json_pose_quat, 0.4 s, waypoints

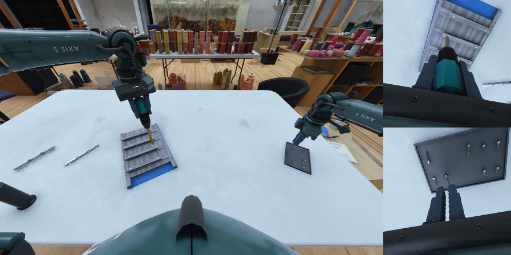R 503 -476 55, 1 0 -100, -86 51 -1, 7. L 490 175 224, 0 0 -100, -56 83 0, 33. Base. Head 0 42. Camera 113 0 491, 74 0 -67, 0 -100 0
{"right": {"position": [0.503, -0.476, 0.055], "rotation": [0.006, -0.493, 0.870, -0.002], "gripper": 0.007}, "left": {"position": [0.490, 0.175, 0.224], "rotation": [0.003, 0.295, -0.955, 0.001], "gripper": 0.033}, "base": [0.000, 0.000, 0.000], "head": [0.001, 0.732]}

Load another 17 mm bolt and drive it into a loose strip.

{"right": {"position": [0.502, -0.476, 0.044], "rotation": [0.006, -0.484, 0.875, -0.002], "gripper": 0.009}, "left": {"position": [0.489, 0.175, 0.219], "rotation": [0.003, 0.298, -0.954, 0.002], "gripper": 0.000}}
